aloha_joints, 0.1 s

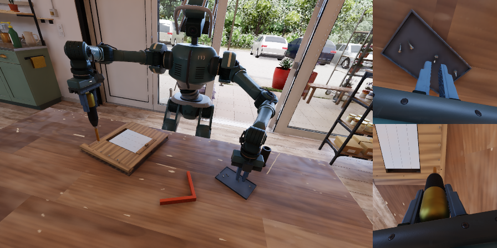R joints 97 40 -85 64 -89 101 -64, 575 -307 245, 0 0 -100, 100 -2 0, 36. L joints 67 41 -71 62 -107 85 -162, 570 337 34, 0 0 -100, 2 100 0, 15. Torso joints 346. Base. Camera 1106 177 563, -85 -14 -51, -21 97 8
[1.176, 0.710, -1.238, 1.079, -1.862, 1.491, -2.830, 0.13, 1.698, 0.693, -1.484, 1.118, -1.557, 1.766, -1.122, 0.33, 0.346, 0.000, 0.000, 0.000]

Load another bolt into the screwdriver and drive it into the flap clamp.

[1.175, 0.713, -1.237, 1.083, -1.861, 1.490, -2.826, 0.13, 1.678, 0.692, -1.493, 1.054, -1.578, 1.739, -1.188, 0.00, 0.347, 0.000, 0.000, 0.000]
